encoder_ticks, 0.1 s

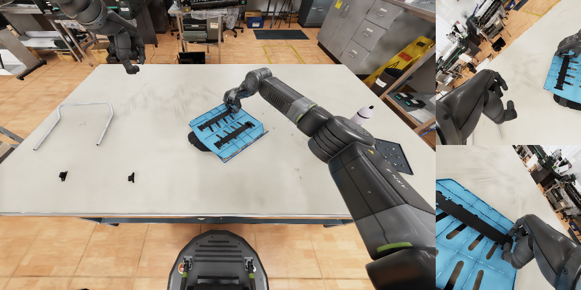R joints 85 14 -71 51 73 -56 -7, 706 -55 783, 0 -1 -100, 77 63 -1, 5, tips 18 32 106, 18 61 107, 7 44 66, -10 41 59, -21 41 53. L joints 145 46 -116 99 93 -69 51, 559 221 1052, 0 0 -100, -100 0 0, 15, tips 17 -26 107, 17 -68 108, 7 -43 74, -10 -41 66, -21 -39 60. Torso joints 181. Base. Camera 157 2 1252, 59 1 -81, 1 -100 0
3011,2209,1241,2624,2879,1415,1968,5,18,32,106,18,61,107,7,44,66,-10,41,59,-21,41,53,3694,2566,730,3171,3105,1259,2631,15,17,-26,107,17,-68,108,7,-43,74,-10,-41,66,-21,-39,60,181,0,0,2048

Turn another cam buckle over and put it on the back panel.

3011,2207,1241,2622,2879,1415,1967,6,18,31,106,18,61,106,7,44,66,-11,42,59,-21,41,54,3694,2566,730,3170,3105,1259,2631,15,17,-25,107,18,-68,108,7,-43,74,-10,-41,66,-21,-39,60,180,0,0,2048
